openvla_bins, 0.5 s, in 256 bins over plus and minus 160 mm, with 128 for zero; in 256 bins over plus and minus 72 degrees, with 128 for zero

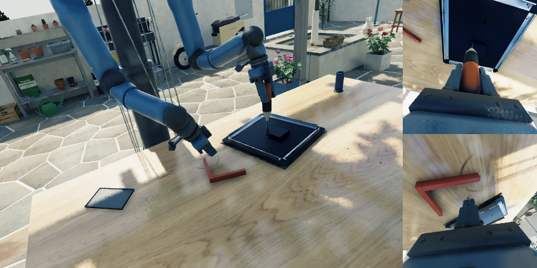R 39 65 929, 53 52 67, -37 -57 73, 2. L 252 -140 948, 32 89 31, 71 -45 54, 38. Base. Camera 1342, -16 -86 -49

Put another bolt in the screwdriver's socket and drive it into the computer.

125 122 122 183 174 154 8 128 129 126 128 128 128 80 128 128 128
